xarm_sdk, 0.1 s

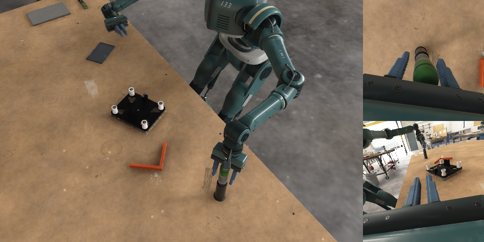R 441 -311 161, 9 100 0, 100 -9 0, 13. L 522 596 162, 24 11 -96, 43 -90 0, 58. Base. Camera 984 1031 1256, -34 -52 -78, -83 55 0
right.set_servo_cartesian([440.6, -310.7, 161.4, -5.7, -89.7, -89.2])
right.set_gripper_position(97)
left.set_servo_cartesian([521.8, 596.2, 161.6, 179.8, -15.5, 25.3])
left.set_gripper_position(444)
base.move(0.0, 0.0, 0.0)

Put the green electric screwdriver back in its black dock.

right.set_servo_cartesian([440.6, -310.7, 161.4, 6.3, -89.8, -101.2])
left.set_servo_cartesian([521.8, 596.2, 166.6, 179.8, -15.5, 25.3])
